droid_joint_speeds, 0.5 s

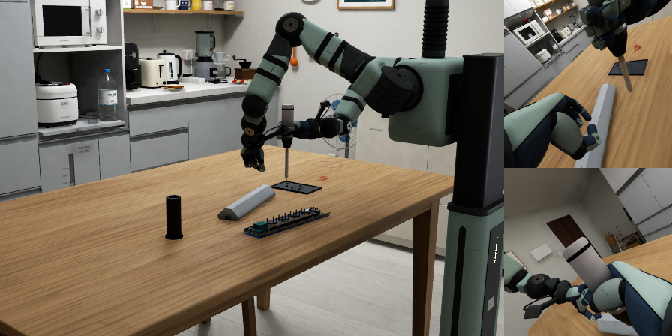R joints 97 6 39 100 -51 18 -3, 429 184 1004, -33 94 -1, 94 33 2, 0, tips 13 41 100, 18 43 103, 4 30 97, -10 37 99. L joints 126 13 -31 112 -56 0 -38, 456 256 884, -13 -28 -95, -90 43 0, 2, tips 14 -29 90, 15 -50 92, 6 -36 62, -9 -34 55. Torso joints 720. Base. Camera -721 1693 1326, 63 -75 -23, -76 -65 1

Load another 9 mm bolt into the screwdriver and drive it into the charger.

[0.00, 0.01, 0.00, 0.00, -0.01, -0.01, 0.00, 1.00, 0.000, 0.000, 0.000, 0.000, 0.000, 0.000, 0.000, 0.000, 0.000, 0.000, -0.002, 0.001, 0.00, -0.01, 0.01, 0.00, 0.01, 0.00, 0.01, 0.98, 0.000, 0.000, 0.000, 0.000, 0.000, 0.000, 0.000, 0.000, 0.000, 0.000, 0.000, 0.000, 0.000, -0.101, 0.268, 0.003]
